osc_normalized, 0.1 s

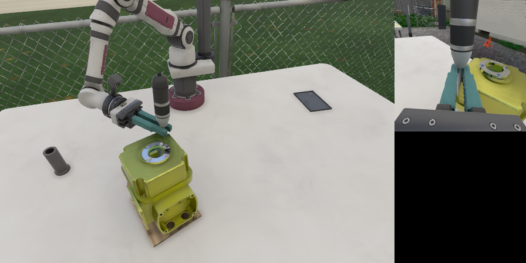R 433 -123 206, 64 75 -15, 76 -65 2, 10. Camera 866 -125 561, -74 15 -65, 22 97 -4

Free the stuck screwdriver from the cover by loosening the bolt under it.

[-0.002, 0.002, 0.001, -0.008, 0.006, 0.062, 1.00]
